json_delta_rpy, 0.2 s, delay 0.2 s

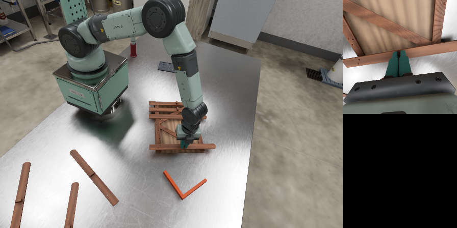R 496 -87 49, 0 -1 -100, 89 45 0, 7. Camera 527 -560 773, -16 64 -75, 92 37 12

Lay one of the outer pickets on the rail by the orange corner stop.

{"arm": {"position": {"x": -0.5, "y": 0.6, "z": -4.9}, "grip": 0.00}}
